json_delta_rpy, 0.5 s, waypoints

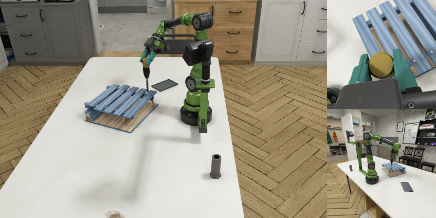R 270 -96 284, 45 55 -70, 77 -64 0, 36. Camera 27 1501 971, 8 -85 -52, -100 -8 -3

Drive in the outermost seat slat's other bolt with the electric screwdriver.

{"arm": {"position": {"x": -0.1, "y": 0.1, "z": -5.0}, "grip": 0.00}}
